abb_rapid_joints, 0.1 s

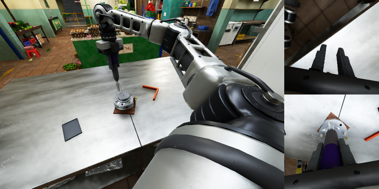R joints 103 49 -90 69 -86 103 22, 524 -355 270, 0 0 -100, -2 -100 0, 31. L joints 99 46 -99 99 -84 86 -28, 460 211 172, 0 0 -100, 98 18 0, 24. Torso joints 372. Base. Head -50 40. Camera 95 -65 495, 49 -59 -64, -77 -64 0
T_ROB_R: MoveAbsJ [103.3,49.0,-89.8,68.9,-85.5,102.8,21.8], vmax, fine, tool0;
T_ROB_R: g_MoveTo 31.3;
T_ROB_L: MoveAbsJ [99.1,46.4,-99.4,99.1,-84.3,86.4,-27.6], vmax, fine, tool0;
T_ROB_L: g_MoveTo 23.8;
Set_torso [372.3];
Set_base [0.0,0.0,0.0];
Set_head [-50.0,40.0];

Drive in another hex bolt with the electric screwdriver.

T_ROB_R: MoveAbsJ [104.7,53.2,-88.7,77.1,-84.3,104.7,26.1], vmax, fine, tool0;
T_ROB_R: g_MoveTo 21.4;
T_ROB_L: MoveAbsJ [99.1,46.5,-99.5,99.3,-84.4,86.4,-27.6], vmax, fine, tool0;
Set_base [0.0,-0.1,0.0];
Set_head [-49.9,40.0];
